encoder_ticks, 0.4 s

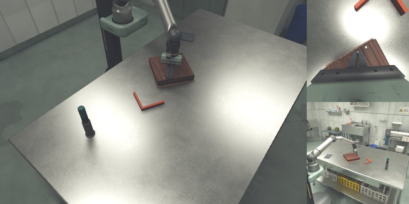R joints 9 57 -22 62 9 51 38, 703 -284 66, 14 -26 -96, -88 -47 0, 6. Torso joints 430. Base. Camera 1252 -1091 933, -42 51 -75, 77 64 0
2148,2694,1795,2750,2152,2626,2476,6,430,0,0,2048

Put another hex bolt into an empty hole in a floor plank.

2148,2694,1795,2750,2152,2625,2476,11,430,0,0,2048
